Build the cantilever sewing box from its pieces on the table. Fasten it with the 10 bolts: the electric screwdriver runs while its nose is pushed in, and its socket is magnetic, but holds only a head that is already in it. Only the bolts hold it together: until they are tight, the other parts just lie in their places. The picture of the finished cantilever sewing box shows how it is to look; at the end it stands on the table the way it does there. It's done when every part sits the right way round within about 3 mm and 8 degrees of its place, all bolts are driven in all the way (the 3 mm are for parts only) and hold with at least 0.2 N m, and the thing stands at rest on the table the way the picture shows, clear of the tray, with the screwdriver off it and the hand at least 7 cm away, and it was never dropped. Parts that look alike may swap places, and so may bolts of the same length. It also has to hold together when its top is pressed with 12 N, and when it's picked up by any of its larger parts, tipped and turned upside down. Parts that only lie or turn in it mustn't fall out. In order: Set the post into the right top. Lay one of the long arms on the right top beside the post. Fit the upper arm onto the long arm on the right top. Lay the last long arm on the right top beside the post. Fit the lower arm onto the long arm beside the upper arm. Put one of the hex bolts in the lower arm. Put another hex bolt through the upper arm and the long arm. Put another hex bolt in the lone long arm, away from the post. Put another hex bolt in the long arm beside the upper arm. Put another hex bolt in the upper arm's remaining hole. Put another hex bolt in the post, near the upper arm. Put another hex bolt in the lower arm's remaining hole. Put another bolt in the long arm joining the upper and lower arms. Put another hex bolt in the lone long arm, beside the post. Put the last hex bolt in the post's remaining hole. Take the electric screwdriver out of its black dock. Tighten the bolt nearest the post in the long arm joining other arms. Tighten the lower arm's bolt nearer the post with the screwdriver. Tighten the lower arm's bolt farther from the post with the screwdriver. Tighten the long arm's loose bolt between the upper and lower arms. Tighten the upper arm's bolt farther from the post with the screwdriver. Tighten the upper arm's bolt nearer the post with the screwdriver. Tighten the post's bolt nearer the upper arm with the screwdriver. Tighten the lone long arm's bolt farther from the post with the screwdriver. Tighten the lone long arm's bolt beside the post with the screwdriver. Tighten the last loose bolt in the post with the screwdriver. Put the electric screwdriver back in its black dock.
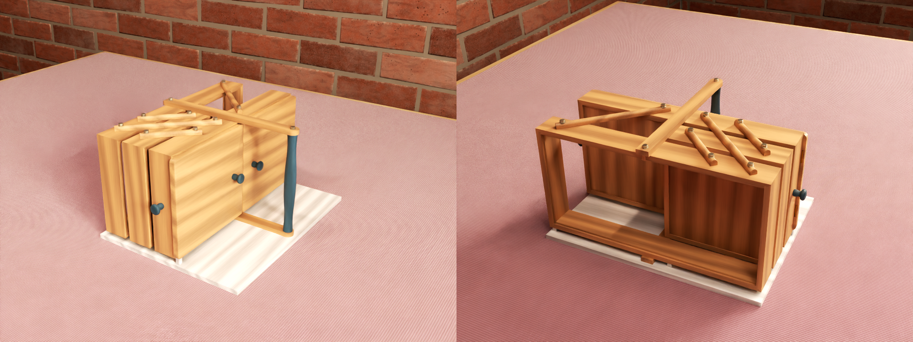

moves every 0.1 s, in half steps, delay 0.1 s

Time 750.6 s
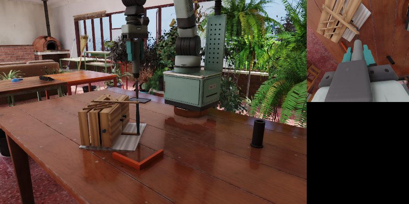C515 R483517474500600500577500564035e529421529

hold
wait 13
R497498504
R497498506
hold
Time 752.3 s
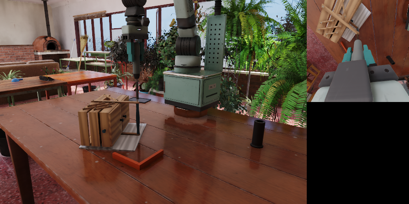C515 R483517474500600500576499564035e529421529

hold
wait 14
R498502500
R498504500
R500504502
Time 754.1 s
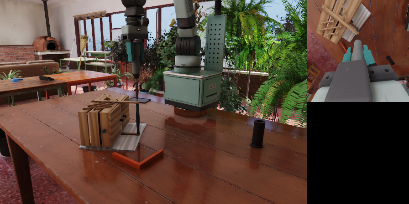C515 R482517475500600500576499564035e529421529

R500504500
R500502500500488500500
R500500500500470500500
R500500500500460500500
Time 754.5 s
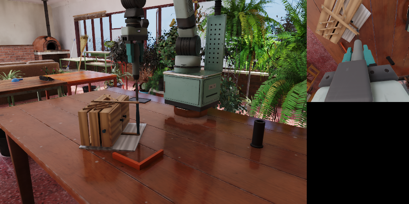C515 R482518475501600501575499566035e529421529

R498500500500460500500
R500500500500460500500
R500498500500458500500
R500498500500458502500
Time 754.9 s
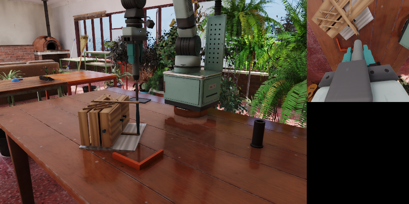C515 R482519475500600501553499585035e528421529

R500498502500460502500
R500498502500472500500
hold
hold
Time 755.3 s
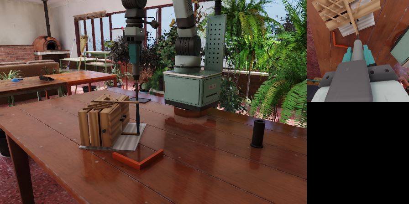C515 R482519475500600501529500596035e527421530

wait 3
R500500500
hold
R502500500
R502500500
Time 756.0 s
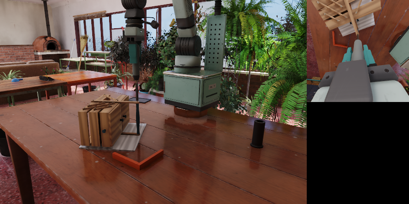C515 R482519475500600501528499596035e527421530

hold
R500502500
R500504500
R500506500
hold
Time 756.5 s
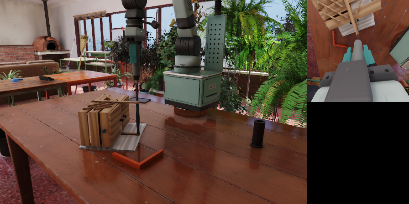C515 R483519475500600501528499596035e527421530

R500506500
hold
R500506500
R500506502
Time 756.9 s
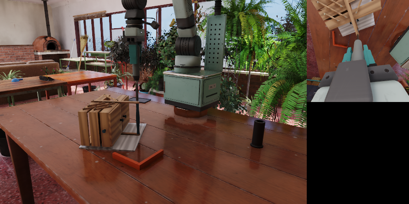C515 R482519475500600501528499596035e527421530

R500508502
hold
hold
hold
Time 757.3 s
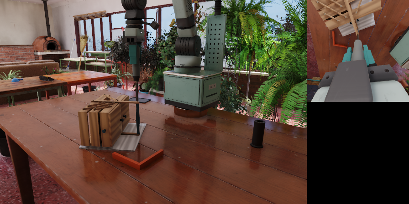C515 R482520475500600501528499596035e527421530

hold
hold
hold
hold
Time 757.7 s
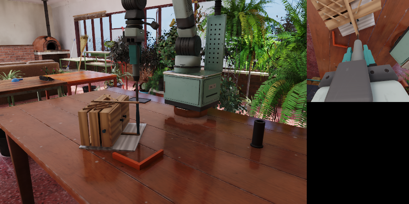C515 R482520475500600501528499596035e527421530

hold
R502506500
hold
hold
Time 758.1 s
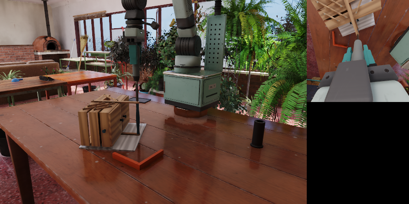C515 R483520475500600501528499596035e527421530

R500506502
hold
hold
R502506500
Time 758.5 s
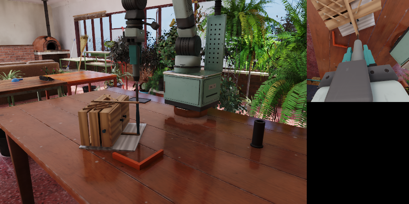C515 R482520475500600501528499596035e527421530

hold
hold
R500506502
hold
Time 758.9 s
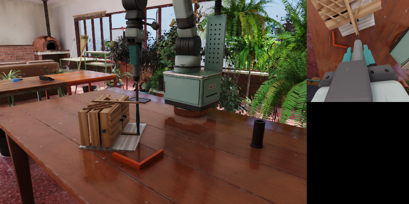C515 R483520475500600501528499596035e527421530

hold
R500506500
hold
R500508500
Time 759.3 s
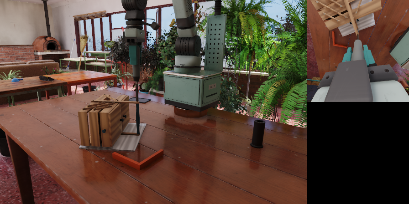C515 R482520475500600501528499596035e527421530

hold
hold
hold
hold
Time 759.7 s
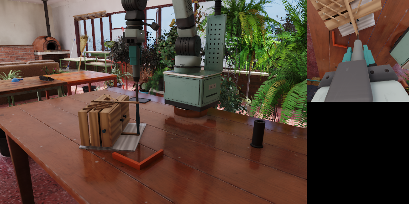C515 R482520475500600501528499596035e527421529

hold
R502506500
hold
hold
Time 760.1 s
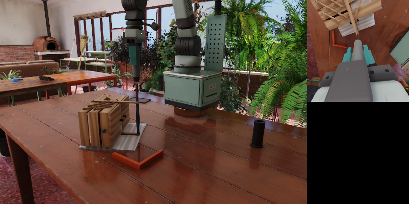C515 R483521475500600501528499596035e527421529

hold
R500506500500500500500
hold
hold
